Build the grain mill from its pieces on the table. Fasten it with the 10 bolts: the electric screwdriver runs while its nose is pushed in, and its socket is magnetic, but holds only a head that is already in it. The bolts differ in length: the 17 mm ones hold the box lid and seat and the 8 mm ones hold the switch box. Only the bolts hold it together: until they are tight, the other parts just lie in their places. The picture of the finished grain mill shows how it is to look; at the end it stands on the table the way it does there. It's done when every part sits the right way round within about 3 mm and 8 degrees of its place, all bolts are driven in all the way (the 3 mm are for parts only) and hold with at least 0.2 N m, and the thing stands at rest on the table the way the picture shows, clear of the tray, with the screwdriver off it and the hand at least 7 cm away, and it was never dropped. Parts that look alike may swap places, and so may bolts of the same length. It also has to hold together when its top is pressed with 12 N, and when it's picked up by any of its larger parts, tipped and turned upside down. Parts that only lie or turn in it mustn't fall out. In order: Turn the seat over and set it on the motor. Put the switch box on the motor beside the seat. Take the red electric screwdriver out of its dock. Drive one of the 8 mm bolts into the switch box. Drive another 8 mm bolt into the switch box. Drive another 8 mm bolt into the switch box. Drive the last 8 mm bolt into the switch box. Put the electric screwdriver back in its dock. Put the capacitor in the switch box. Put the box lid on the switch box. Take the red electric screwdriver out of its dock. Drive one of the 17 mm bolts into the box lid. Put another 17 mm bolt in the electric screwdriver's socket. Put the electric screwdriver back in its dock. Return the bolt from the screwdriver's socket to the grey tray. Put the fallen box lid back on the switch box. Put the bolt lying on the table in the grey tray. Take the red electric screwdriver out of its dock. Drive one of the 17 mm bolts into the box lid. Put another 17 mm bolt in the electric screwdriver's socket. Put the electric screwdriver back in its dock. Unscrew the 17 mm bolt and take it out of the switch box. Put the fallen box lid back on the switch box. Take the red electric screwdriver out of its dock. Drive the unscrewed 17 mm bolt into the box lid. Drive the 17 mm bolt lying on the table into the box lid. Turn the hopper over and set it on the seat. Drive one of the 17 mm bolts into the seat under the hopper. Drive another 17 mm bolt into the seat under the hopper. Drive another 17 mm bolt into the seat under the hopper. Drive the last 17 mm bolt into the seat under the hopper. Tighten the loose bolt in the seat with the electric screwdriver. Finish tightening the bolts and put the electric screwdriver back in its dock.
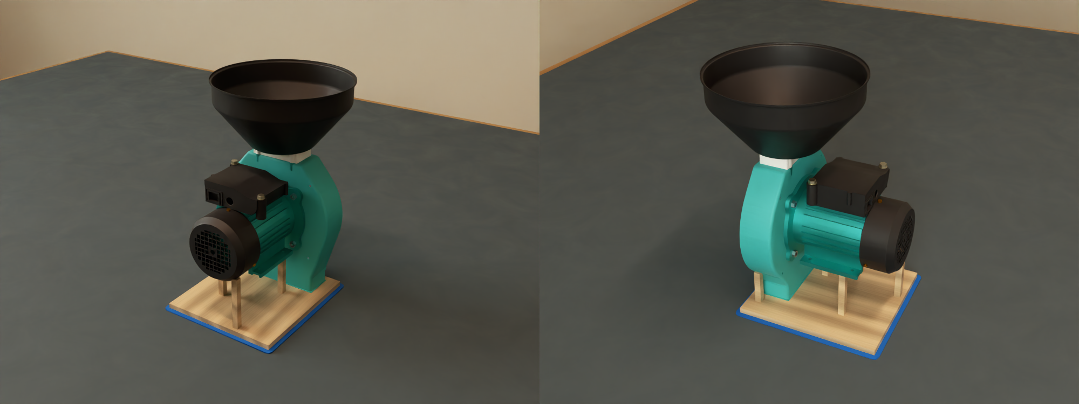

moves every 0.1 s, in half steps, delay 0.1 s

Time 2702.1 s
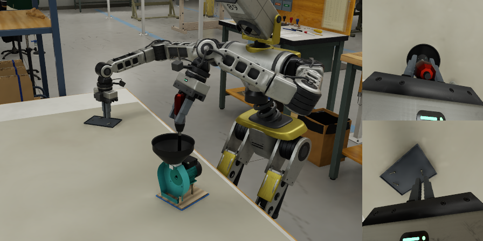C522 R417671676500600500576500435008e477603714 L497611521457587477454501589030e584591516

hold
hold
hold
hold
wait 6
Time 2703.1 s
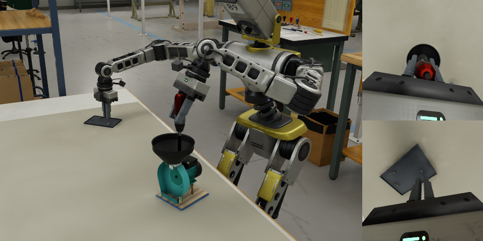C522 R417671676500600500576500435008e477603714 L497611521457587477454501589030e584591516

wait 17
L502500502
L502504502
L502506502
L500502500
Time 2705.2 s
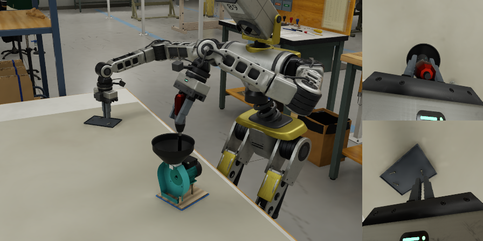C522 R417671676500600500576500435008e477603714 L497612521457587477454501589030e585591515

hold
hold
hold
hold
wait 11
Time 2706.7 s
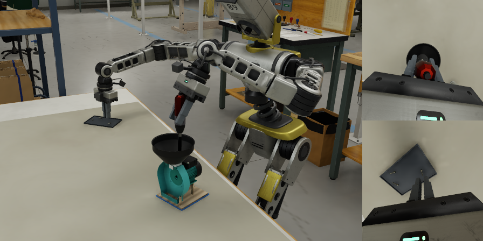C522 R417671676500600500576500435008e477603714 L497612521457587477454501589030e584591515

hold
hold
hold
hold
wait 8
